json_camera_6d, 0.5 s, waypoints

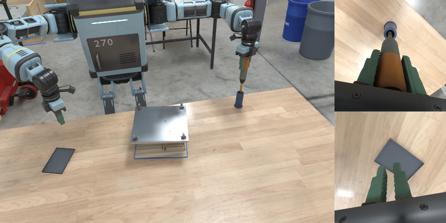R -466 40 1163, 4 78 62, 66 44 -60, 12. L 392 -231 1350, 3 78 62, 81 -39 45, 34. Base. Camera 927, -4 -78 -62
{"right": {"position": [-0.466, 0.040, 1.163], "rotation": [0.747, -0.438, 0.500, 0.663, 0.441, -0.604], "gripper": 0.012}, "left": {"position": [0.392, -0.231, 1.350], "rotation": [-0.591, -0.489, 0.641, 0.806, -0.391, 0.445], "gripper": 0.034}, "base": [0.000, 0.000, 0.000]}

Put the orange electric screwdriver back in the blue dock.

{"right": {"position": [-0.466, 0.040, 1.163], "rotation": [0.747, -0.439, 0.500, 0.663, 0.441, -0.605], "gripper": 0.012}, "left": {"position": [0.395, -0.188, 1.383], "rotation": [-0.592, -0.493, 0.637, 0.805, -0.392, 0.445], "gripper": 0.001}, "base": [0.000, 0.000, 0.000]}
